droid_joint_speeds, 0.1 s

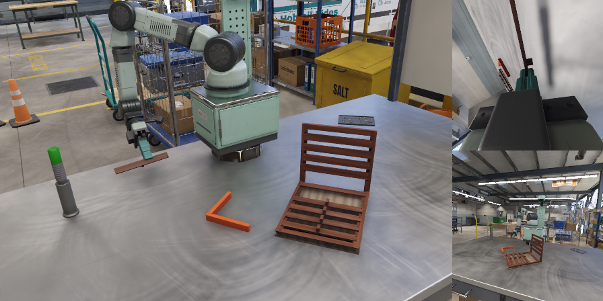R joints 136 65 9 117 47 47 -85, -48 -332 48, 82 -3 -58, -58 2 -82, 4. Camera 1164 -625 656, -80 40 -44, 47 88 -6

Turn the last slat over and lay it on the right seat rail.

[-0.10, -0.21, 0.01, 0.24, 0.15, -0.44, -0.07, 0.95]
